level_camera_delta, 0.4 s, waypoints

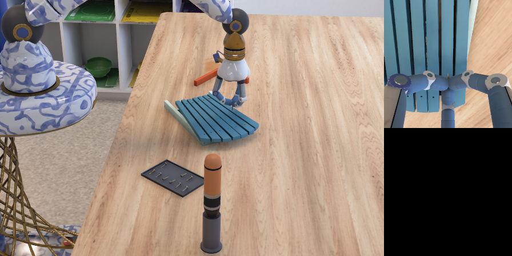R 117 835 1658, 0 100 0, 100 0 1, 0, tips 0 -8 132, 8 4 132, -7 4 133. Base. Camera 903, 0 48 88, 100 0 0

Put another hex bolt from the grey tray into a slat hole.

R507500445500499500500t500504497i494496495m506496495 B501500500
